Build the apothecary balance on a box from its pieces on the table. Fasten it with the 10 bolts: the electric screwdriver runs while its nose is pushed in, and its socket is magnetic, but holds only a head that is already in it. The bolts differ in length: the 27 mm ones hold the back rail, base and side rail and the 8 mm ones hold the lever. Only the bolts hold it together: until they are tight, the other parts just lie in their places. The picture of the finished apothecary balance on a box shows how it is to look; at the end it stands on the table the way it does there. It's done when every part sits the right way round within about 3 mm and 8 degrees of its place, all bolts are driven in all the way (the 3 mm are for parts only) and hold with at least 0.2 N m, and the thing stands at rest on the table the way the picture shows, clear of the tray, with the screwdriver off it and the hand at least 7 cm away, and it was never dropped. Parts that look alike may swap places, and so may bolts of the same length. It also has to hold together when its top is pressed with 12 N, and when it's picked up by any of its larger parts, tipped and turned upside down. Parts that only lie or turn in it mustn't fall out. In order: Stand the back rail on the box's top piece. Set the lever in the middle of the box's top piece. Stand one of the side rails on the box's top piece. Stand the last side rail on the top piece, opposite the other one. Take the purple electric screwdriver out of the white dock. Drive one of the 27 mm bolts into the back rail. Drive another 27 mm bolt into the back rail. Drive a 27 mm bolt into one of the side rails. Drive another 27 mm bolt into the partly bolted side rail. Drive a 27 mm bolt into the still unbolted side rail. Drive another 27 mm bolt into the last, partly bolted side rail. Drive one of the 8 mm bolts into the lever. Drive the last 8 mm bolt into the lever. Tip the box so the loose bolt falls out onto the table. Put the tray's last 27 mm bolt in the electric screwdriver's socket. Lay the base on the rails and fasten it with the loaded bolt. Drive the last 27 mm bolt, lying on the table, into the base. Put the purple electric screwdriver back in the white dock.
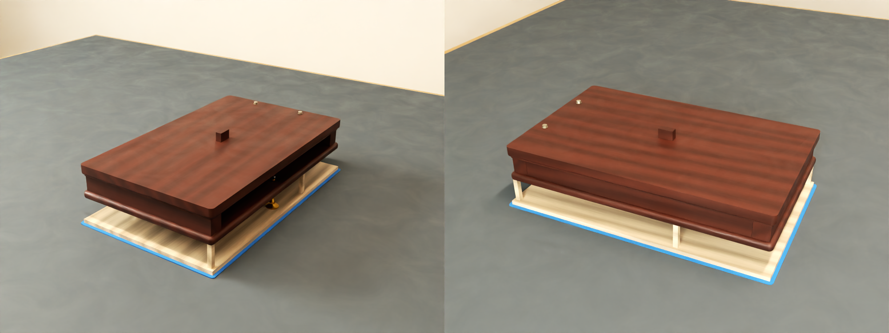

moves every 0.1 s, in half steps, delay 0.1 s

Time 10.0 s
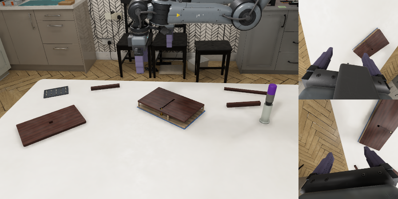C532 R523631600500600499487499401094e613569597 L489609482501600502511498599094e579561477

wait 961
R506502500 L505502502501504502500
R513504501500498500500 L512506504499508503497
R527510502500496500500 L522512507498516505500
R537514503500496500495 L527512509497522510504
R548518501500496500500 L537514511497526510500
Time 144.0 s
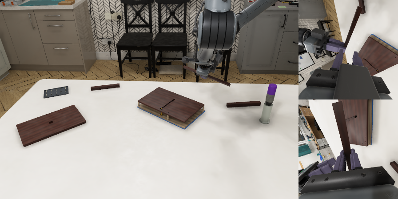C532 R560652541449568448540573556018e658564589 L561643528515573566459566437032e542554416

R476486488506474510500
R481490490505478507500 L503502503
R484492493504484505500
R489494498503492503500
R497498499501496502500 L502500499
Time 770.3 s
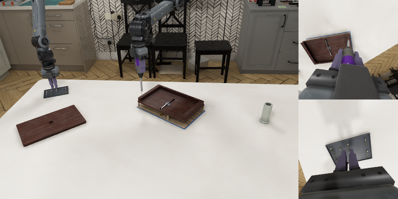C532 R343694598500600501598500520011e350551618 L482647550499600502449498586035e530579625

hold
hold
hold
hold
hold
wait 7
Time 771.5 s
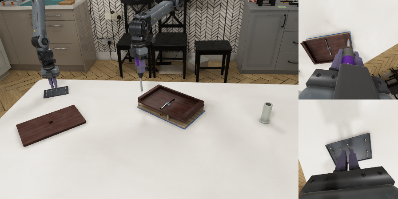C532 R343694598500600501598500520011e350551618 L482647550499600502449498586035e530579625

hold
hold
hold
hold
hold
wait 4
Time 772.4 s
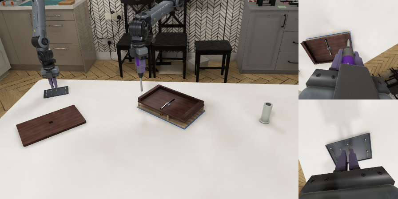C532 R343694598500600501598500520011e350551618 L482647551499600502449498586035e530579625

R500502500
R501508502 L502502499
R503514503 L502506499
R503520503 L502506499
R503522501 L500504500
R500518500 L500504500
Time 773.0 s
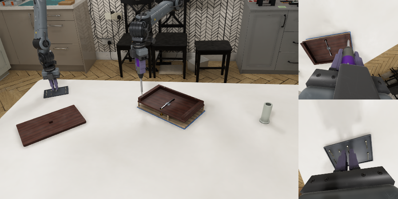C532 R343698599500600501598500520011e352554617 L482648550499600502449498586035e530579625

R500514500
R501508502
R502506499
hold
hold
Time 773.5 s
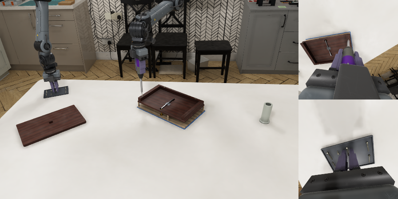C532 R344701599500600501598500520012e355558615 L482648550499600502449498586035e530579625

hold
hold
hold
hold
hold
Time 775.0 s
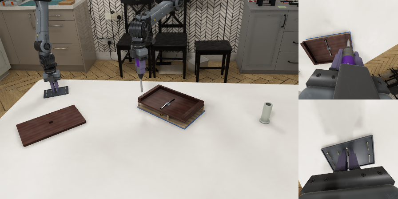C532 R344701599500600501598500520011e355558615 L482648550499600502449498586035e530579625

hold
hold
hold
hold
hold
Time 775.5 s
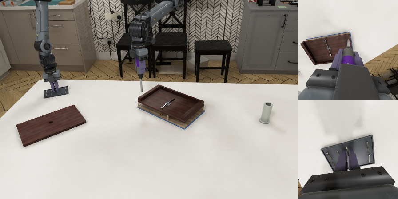C532 R344701599500600501598500520011e355558615 L482648550499600502449498586035e530579625

L500498500
L500496500
L500494500
hold
hold
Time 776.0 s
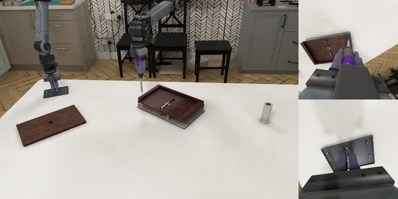C532 R344701599500600501598500520011e355558615 L482647550499600502449498586035e530579625

hold
R500500500
hold
hold
hold
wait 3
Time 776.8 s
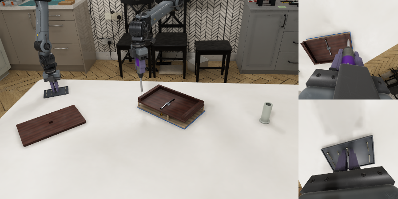C532 R344701599500600501598500520011e355558615 L482647550499600502449498586035e530579625

hold
hold
hold
hold
hold
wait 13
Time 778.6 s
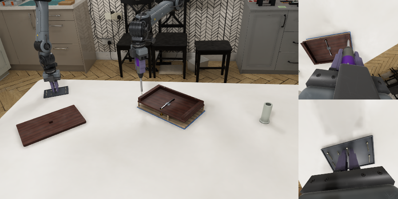C532 R344701599500600501598500520011e355558615 L482647550499600502449498586035e530579625

hold
hold
hold
hold
hold
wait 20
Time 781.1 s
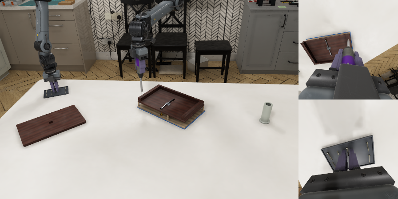C532 R344701599500600501598500520011e355558615 L482647550499600502449498586035e530579625

hold
hold
hold
hold
hold
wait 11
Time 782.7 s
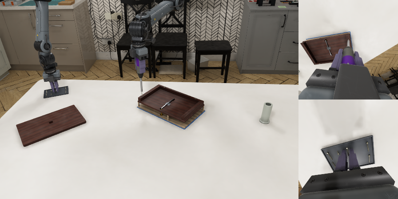C532 R344701599500600501598500520011e355558615 L482647550499600502449498586035e530579625

hold
hold
hold
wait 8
L500502500
L500506500
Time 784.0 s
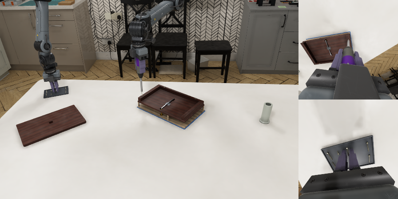C532 R344701599500600501598500520011e355558615 L482647550499600502449498586035e530579625

L500506500
hold
L500500500
hold
hold
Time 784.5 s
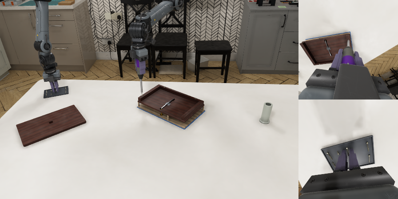C532 R344701599500600501598500520011e355558615 L482649550499600502449498586035e530579625

hold
hold
hold
hold
hold
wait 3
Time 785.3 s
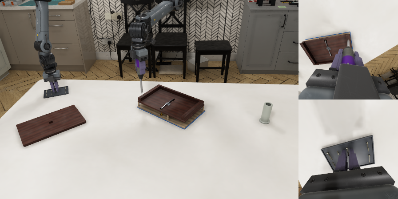C532 R344701599500600501598500520011e355558615 L482649550499600502449498586035e530579625

hold
hold
hold
hold
hold
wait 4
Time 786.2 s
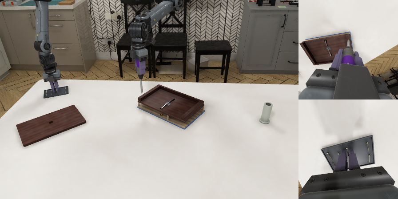C532 R344701599500600501598500520011e355558615 L482649550499600502449498586035e530579625

hold
hold
hold
hold
hold
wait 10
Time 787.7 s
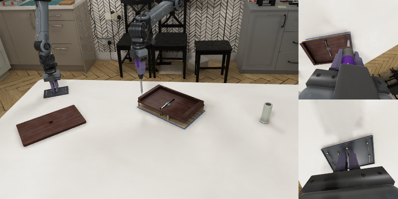C532 R344701599500600501598500520011e355558615 L482649550499600502449498586035e530579625

hold
hold
hold
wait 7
L499500498
L499504498
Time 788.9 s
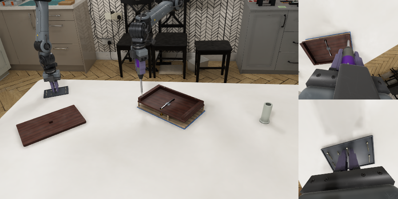C532 R344701599500600501598500520011e355558615 L482649550499600502449498586035e530579625

L499510498
L500514500
L500512500
L498508501
L500506500
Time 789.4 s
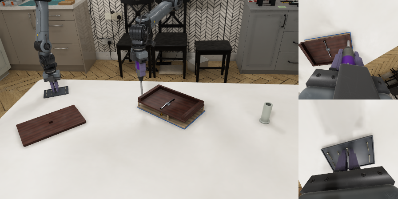C532 R344701599500600501598500520011e355558615 L482652550499600502449498586035e528579625

hold
L500500500
hold
hold
hold
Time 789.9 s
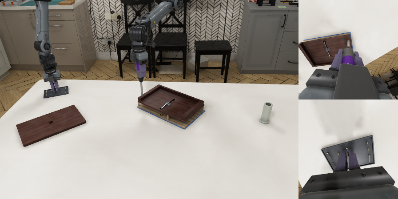C532 R344701599500600501598500520011e355558615 L482653550499600502449498586035e528579625

hold
hold
hold
hold
hold
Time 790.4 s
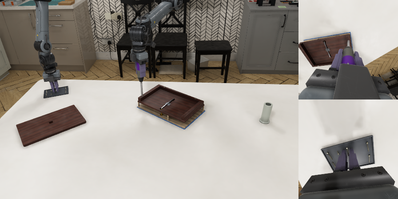C532 R344701599500600501598500520011e355558615 L482653550499600502449498586035e528579625

hold
hold
hold
hold
hold
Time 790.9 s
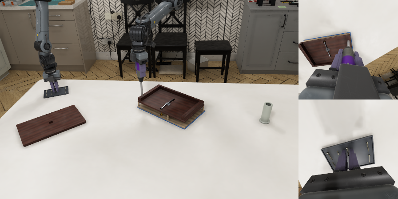C532 R344701599500600501598500520011e355558615 L482653550499600502449498586035e528579625

hold
hold
hold
hold
hold
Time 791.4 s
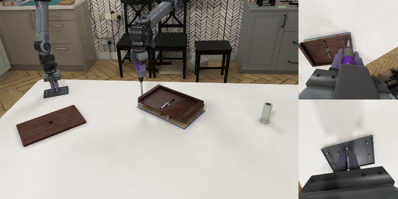C532 R344701599500600501598500520011e355558615 L482653550499600502449498586035e528579625

hold
hold
hold
hold
hold
hold
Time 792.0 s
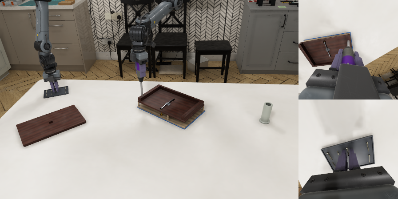C532 R344701599500600501598500520011e355558615 L482653550499600502449498586035e528579625

hold
hold
hold
hold
hold
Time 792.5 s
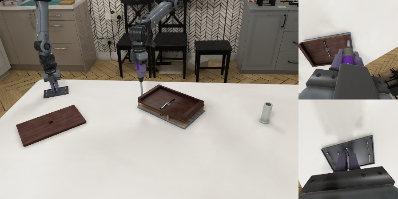C532 R344701599500600501598500520011e355558615 L482653550499600502449498586035e528579625

hold
hold
hold
hold
hold
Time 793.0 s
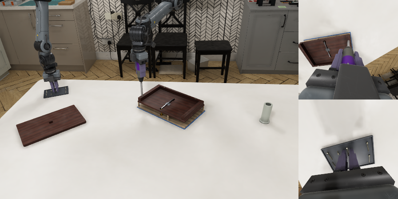C532 R344701599500600501598500520011e355558615 L482653550499600502449498586035e528579625

hold
hold
hold
hold
hold
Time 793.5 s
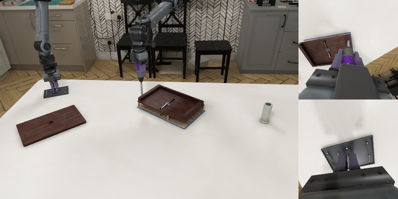C532 R344701599500600501598500520011e355558615 L482653550499600502449498586035e528579625

hold
hold
hold
hold
hold
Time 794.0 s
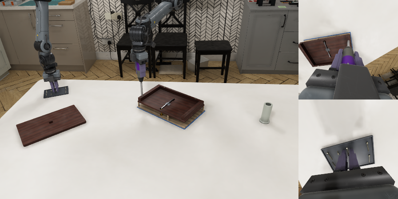C532 R344701599500600501598500520011e355558615 L482653550499600502449498586035e528579625

hold
hold
hold
hold
hold
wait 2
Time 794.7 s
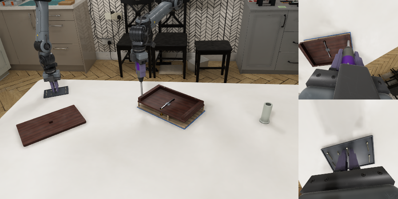C532 R344701599500600501598500520011e355558615 L482653550499600502449498586035e528579625

hold
hold
hold
hold
hold
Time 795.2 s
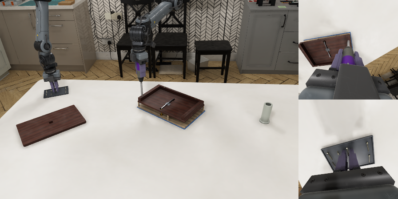C532 R344701599500600501598500520011e355558615 L482653550499600502449498586035e528579625

hold
hold
hold
hold
hold
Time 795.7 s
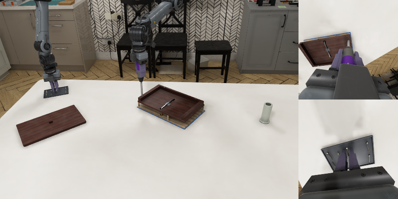C532 R344701599500600501598500520011e355558615 L482653550499600502449498586035e528579625

hold
hold
hold
hold
hold
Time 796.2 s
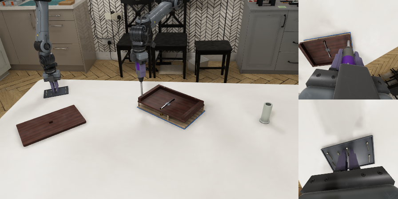C532 R344701599500600501598500520011e355558615 L482653550499600502449498586035e528579625

hold
hold
hold
L500502500
L500506500
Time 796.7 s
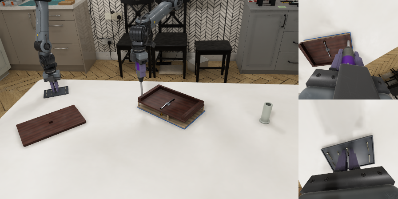C532 R344701599500600501598500520011e355558615 L482653550499600502449498586035e528579625

L500508500
L500508500
L500508500
hold
hold
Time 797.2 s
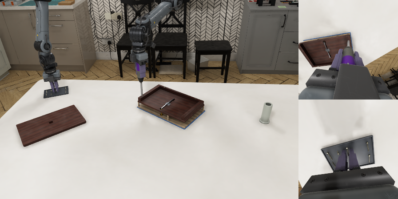C532 R344701599500600501598500520011e355558615 L482654550499600502449498586035e528579625

L501506502500500500500
hold
L501508502
L501510502
hold
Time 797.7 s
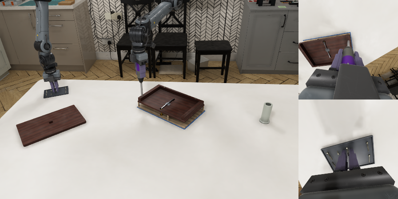C532 R344701599500600501598500520011e355558615 L482654550500600503449497586035e528579625

L501510502
R500500500500500500488
L501510502
hold
L501510502
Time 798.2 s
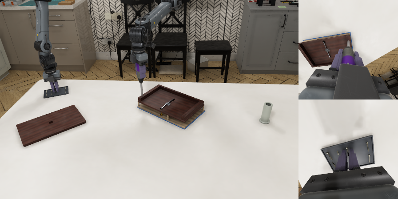C532 R344701599500600501598500520011e355558615 L482654550500600503449497586035e527579624

hold
L501510502
hold
L501512502
hold
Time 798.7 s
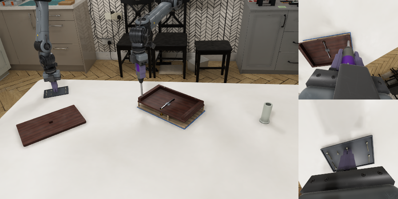C532 R344701599500600501598499520001e355558615 L482654550500600503449497586035e527579624

hold
hold
hold
hold
hold
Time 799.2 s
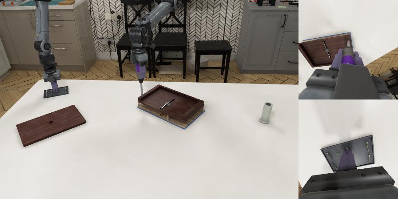C532 R344701599500600501598500520001e355558615 L482655550500600503449497586035e527579624

hold
hold
hold
hold
L501510502
